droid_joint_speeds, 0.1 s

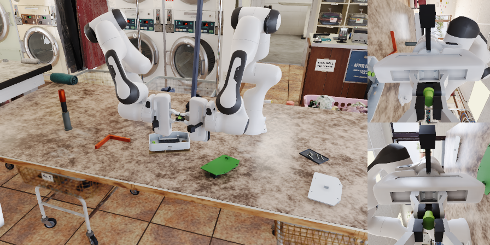R joints -21 32 53 129 105 56 -70, 488 67 231, 1 100 0, -2 0 -100, 12. L joints 3 14 6 140 97 85 -65, 489 95 231, -1 -100 0, 0 0 100, 9. Camera 1658 477 808, -85 -28 -44, -31 95 0

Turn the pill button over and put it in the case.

[0.00, 0.00, 0.00, 0.00, 0.00, 0.00, 0.00, 0.90, 0.00, 0.00, 0.00, 0.00, 0.00, 0.00, 0.01, 0.75]
